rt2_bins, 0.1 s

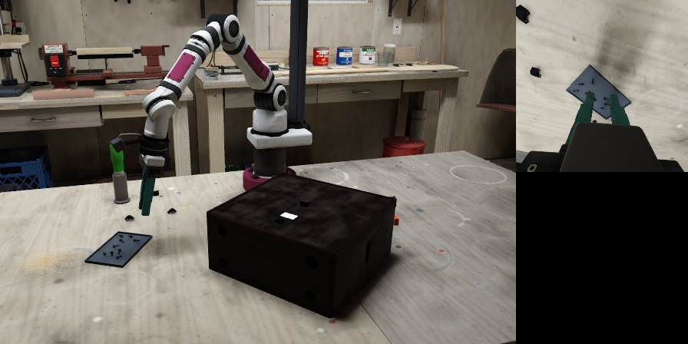R 299 -394 102, -1 -21 -98, 99 16 -5, 24. Camera 1333 -389 553, -91 24 -34, 26 97 0

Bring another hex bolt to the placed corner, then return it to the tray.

0 123 121 115 130 125 125 179
